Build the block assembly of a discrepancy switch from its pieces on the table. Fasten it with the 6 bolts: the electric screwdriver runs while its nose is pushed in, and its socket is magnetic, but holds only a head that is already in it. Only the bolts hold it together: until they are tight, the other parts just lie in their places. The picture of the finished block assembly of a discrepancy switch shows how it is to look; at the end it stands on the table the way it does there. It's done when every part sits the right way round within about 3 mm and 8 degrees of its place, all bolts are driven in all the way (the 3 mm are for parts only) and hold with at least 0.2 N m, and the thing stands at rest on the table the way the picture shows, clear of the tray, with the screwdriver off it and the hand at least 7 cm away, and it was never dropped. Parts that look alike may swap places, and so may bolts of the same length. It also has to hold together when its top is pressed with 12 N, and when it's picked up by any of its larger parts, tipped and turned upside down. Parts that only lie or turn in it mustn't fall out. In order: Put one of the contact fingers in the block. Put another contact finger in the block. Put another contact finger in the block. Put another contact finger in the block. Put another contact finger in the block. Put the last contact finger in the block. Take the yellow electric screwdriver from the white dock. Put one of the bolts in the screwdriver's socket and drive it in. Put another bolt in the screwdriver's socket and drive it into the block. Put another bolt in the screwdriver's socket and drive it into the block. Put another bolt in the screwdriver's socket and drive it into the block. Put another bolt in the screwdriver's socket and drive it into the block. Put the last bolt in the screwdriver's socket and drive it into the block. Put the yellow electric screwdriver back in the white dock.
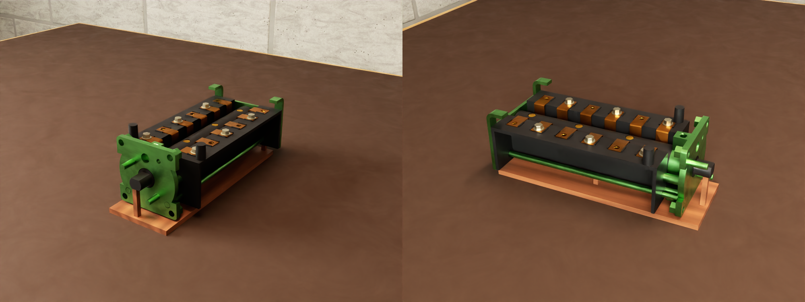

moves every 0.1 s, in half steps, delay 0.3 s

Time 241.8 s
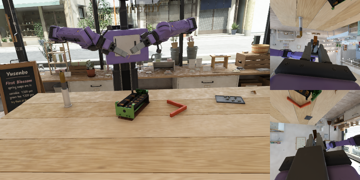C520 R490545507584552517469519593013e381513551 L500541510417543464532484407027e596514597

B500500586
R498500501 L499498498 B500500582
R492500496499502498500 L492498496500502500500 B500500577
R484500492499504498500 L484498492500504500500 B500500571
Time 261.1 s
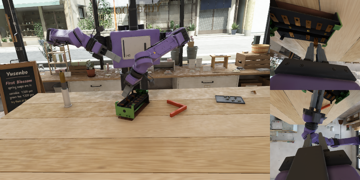C520 R480545474586552499490519598026e381516538 L483592477452585522458500409014e564526527

L497514502
L498514501
L498512501
L498514501
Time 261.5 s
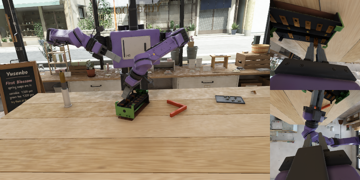C520 R480545474586552499490519598026e381516538 L483594477452585522458500409014e563527527

L498514501
L498514501
L500514500
L500512500
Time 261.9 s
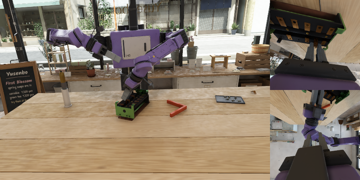C520 R480545474586552499490519598026e381516538 L482596478452584523458500409014e563529526

L500510500
L500506500
L500504500
L500502500
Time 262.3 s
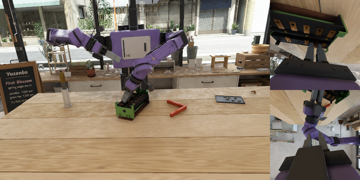C520 R480545474586552498490519598026e381516538 L482599478452584523458500409014e562530526

hold
hold
hold
hold
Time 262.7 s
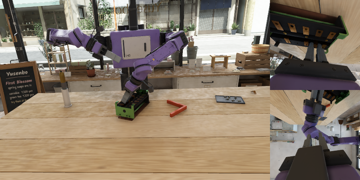C520 R480545474586552499490519598026e381516538 L482600478452585523458500409014e562531526

hold
L500500500502500499507
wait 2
L500498500
L498494501
L498486501
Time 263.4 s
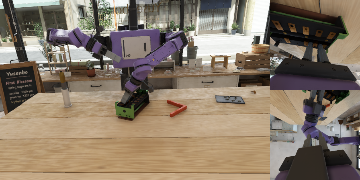C520 R480545474586552498490519598026e381516538 L482600478452585523458501409021e562531526

L500480503500500500505
L503470500
L504460499
L505452496
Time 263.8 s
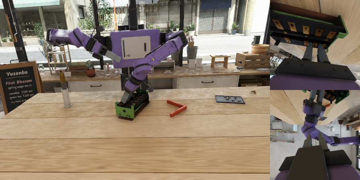C520 R480545474586552499490519598026e381516538 L482600478452585523458501409021e561530526

L505450496
L504458499
L503466500
L501478502
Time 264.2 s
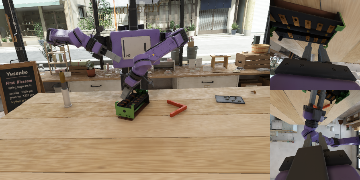C520 R480545474586552499490519598026e381516538 L482594478452585523458501409026e563527527

hold
hold
hold
hold
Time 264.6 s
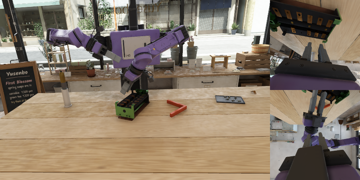C520 R480545474586552499490519598026e381516538 L483587477452585523458501409026e563523527

L500500500
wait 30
L506498501
L521490505502494499500e524494502
L543480508506488495500
L578478516510480490500
L606482520514474485500
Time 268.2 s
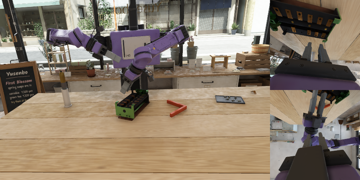C520 R480545474586552499490519598026e381516538 L483586477452585523458501409026e563523527

L625490526517468483500
L630496527519466482500e592464535
L631502529519466482500
L631506529516466481500
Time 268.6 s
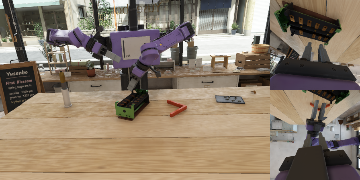C520 R480545474586552499490519598026e381517538 L494583480454586522468507406026e573518530

L634508529516466481500
L635508531516464481500
L635508531516464481500e567482555
L633510530516464481500
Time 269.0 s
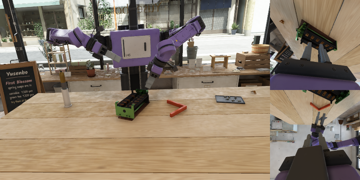C520 R480545474586552498490519598026e381516538 L517583485458588522490519402026e589512537

L631510529516464481500
L630510530513464481500
L631512531513464481500e550492555
L633514530513464481500
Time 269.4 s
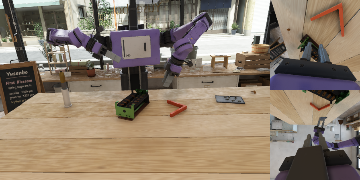C520 R480545474586552499490519598026e381516538 L541584490463590521514528405026e602508547

L634514529513464481500
L633514528512464482500
L634514529510464480500e536504550
L634516529510464480500
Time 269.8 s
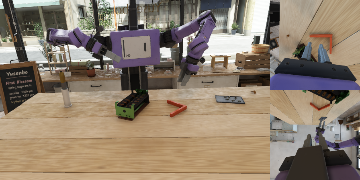C520 R480545474586552499490519598026e381516538 L564586496468593520538532413026e611506557

L634518529510462480500
L633518530509462481500
L633518530509462481500e524512540
L633518530509462481500
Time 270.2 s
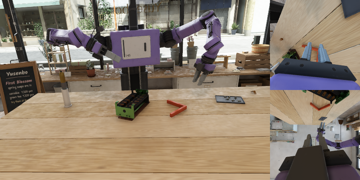C520 R480545474586552499490519598026e381516538 L587589501474594520559532426026e618507566

L633518530509462481500
L633518530506462481500
L633520530506462481500e515516521
L633520530506462481500
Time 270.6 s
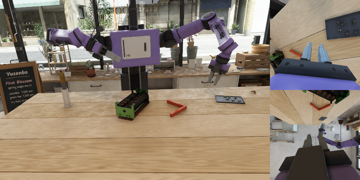C520 R480545474586552499490519598026e381516538 L607591506478596519576529441026e622509573

L631522529506462481500
L631522529504462482500
L630524530504462482500e505526494
L630526530503462480500
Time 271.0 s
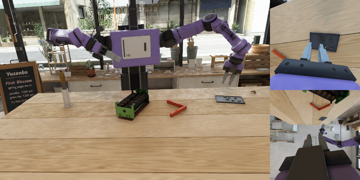C520 R480545474586552498490519598026e381516538 L633595512484597518591522465026e625511577

L631530531503462480500
L628532531502464482500
L614532529501468484500
L597530526499472486500
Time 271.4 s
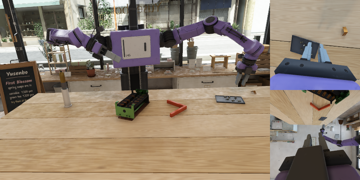C520 R480545474586552498490519598026e381516538 L655599517489598518598513488026e625515576

L573528519501478487500
L553526516500484490500
L531524509
L519520506499496496500
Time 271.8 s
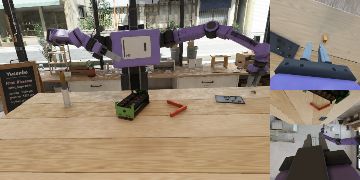C520 R480545474586552498490519598026e381516538 L675605522494598517600504508026e625522571

L510512503
hold
hold
hold
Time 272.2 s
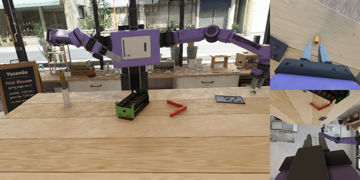C520 R480545474586552498490519598026e381516538 L682609525497598517599500516026e625528567

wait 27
L500504500
L501508502
L501512502
L502514503501502502500
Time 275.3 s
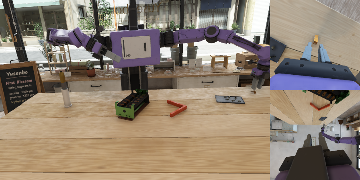C520 R480545474586552498490519598026e381516538 L683610525498598517599499516026e625529567

L502514503
L501514504
L500512503
L500512503
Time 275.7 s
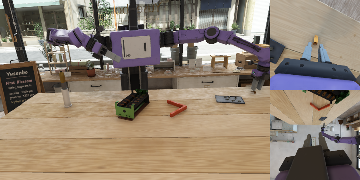C520 R480545474586552498490519598026e381516538 L683612525498598518599500515026e624530567

L498510501
L498508501
L500506500
hold
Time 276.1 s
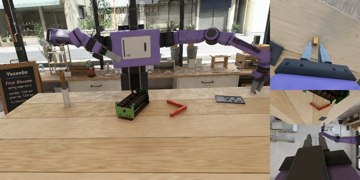C520 R480545474586552498490519598026e381516538 L683614526497598518599500515026e624532566

hold
hold
L498500501502500499497
hold
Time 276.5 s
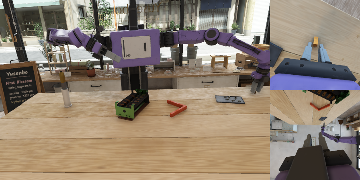C520 R480545474586552498490519598026e381516538 L683615526497598518599500515026e624532566

L500500500500500500497
hold
L500500500500500500497
hold
L500500500500500500497
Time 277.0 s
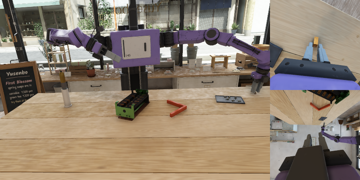C520 R480545474586552498490519598026e381516538 L683615526498598518599499515020e624532566

L500498500
L500498500500500500497
hold
L500500500
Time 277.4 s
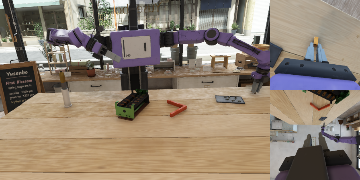C520 R480545474586552499490519598026e381516538 L683616526498598518599500515014e624532566

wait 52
R493496500 L493486500500502500500
R483490500 L484468499501504502500
R472486505496498505500 L459446495502512506500
R468488513491494511500 L429432490504520512500e509438540
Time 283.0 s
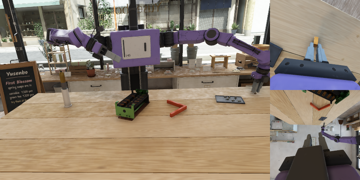C520 R480545474586552499490519598026e381516538 L683615526498598518599500515014e624532566

R478500524484488522500 L401430485506530518500
R492516533478482531500 L387434483506534523500
R505528541474476536500 L380442483509536526500
R512532543472474537500 L377446483508534529500e496464515
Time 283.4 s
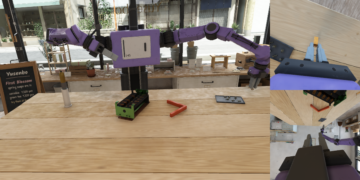C520 R476543475584555499488522597026e380516540 L675606524495598520600504507014e625524570

R514534544474470536500 L372450483508534531500
R515536546473468534500 L370450483507534534500
R516538550475466533500 L368456481507536537500
R519540550475464530500 L368460481506536540500e487486482
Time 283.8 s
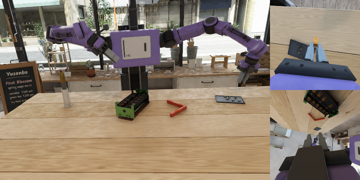C520 R476548482571571499469532589026e380513541 L654596521486596525597518486014e625515576

R520540552475462528500 L368462481505534541500
R523540552477460526500 L367464482503532542500
R524538554478458524500 L366466481500530544500
R524540554481456521500 L366470481498530546500
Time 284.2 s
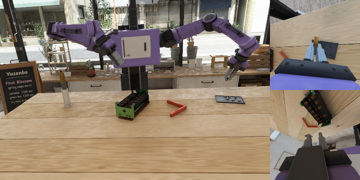C520 R479554490555583500444537575026e383508540 L631588518472590533586539467014e623511575

R525542556481454518500 L364474479497528547500e489506471
R525544556481454518500 L364476479494528546500
R526546557483454517500 L366478478488528545500
R529546558484454516500 L366480478484526543500
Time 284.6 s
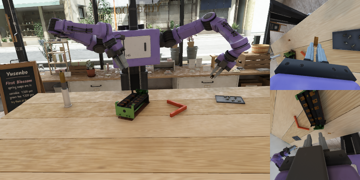C520 R483561499543590501422536552026e387503538 L608583514457581540566558452014e621509571

R529546558483452514500 L366484478482526540500
R529546558485450513500 L365486476480524537500
R529546558487450512500 L366488475475524533500e485514469
R529548558488450511500 L368490474472524530500
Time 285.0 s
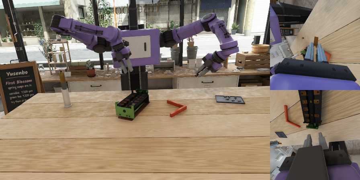C520 R489569509532595502408531524026e393500534 L585579510444571543540568438014e619510565

R531548557488450511500e565480473 L369494476468524528500
R530550559489450513500 L369496476469524525500
R531550557489450513500 L369500476466524522500
R530552559491450511500 L369504476465526520500
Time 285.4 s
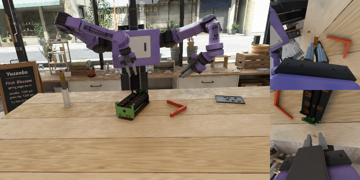C520 R494577519524597502403524492026e402497529 L561577506438566542516563424014e616512560

R529554558493450510500 L366508475463526517500
R529556558494450512500 L366512475462526515500
R530558555495450513500 L366516475462526512500
R530560552495452513500 L369520476464528511500e438520444
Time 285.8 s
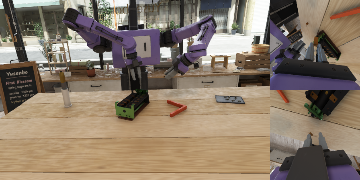C520 R501586529516599502409515461026e416493524 L539577501436567539496547412014e610512552

R527556547497458512500 L373524473464528511500
R522550538498464511500 L374530475465528510500
R515540528500474510500 L385536477467526509500
R510534520500480507500 L399538479473522507500
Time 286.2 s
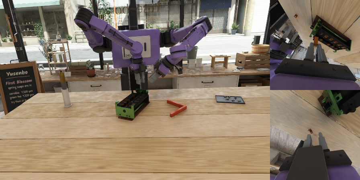C520 R506597539507600502424506435026e434494520 L515580497438571535477526406014e600514542

R506528515501486504500 L422538484479516505500
R505524511500490503500 L443534489484512504500
R505520506500494503500 L464530494490508503500
R502516503 L480526497494504502500
